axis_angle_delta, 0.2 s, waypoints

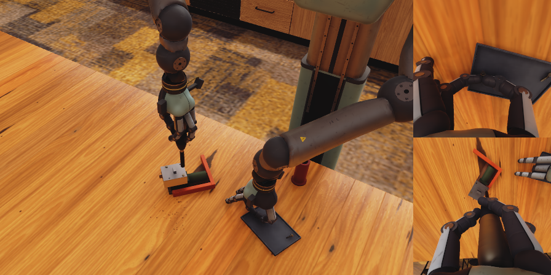R 537 -225 995, 0 -2 -100, 9 100 -2, 26, tips 0 -9 144, 23 2 146, 0 34 146, -23 -1 145. L 505 19 765, -2 -5 -100, 23 97 -5, 0, tips 0 9 129, 23 -90 139, 0 -7 131, -23 -90 139. Base. Camera 1121 245 1679, -61 -39 -69, -54 84 0

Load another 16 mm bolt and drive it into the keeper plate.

right position: 0.0 0.0 0.1; gripper: 1.1; thumb: 0.0 1.8 -1.0; index: 0.0 -0.1 -0.1; middle: 0.0 -2.6 -0.7; ring: 0.0 -0.1 0.0
left position: -0.1 0.0 0.1; gripper: 0.0; thumb: 0.0 -1.0 -0.7; index: 0.0 0.7 0.4; middle: 0.0 1.7 -1.1; ring: 0.0 0.4 0.2
base: 0.0 0.0 0.0
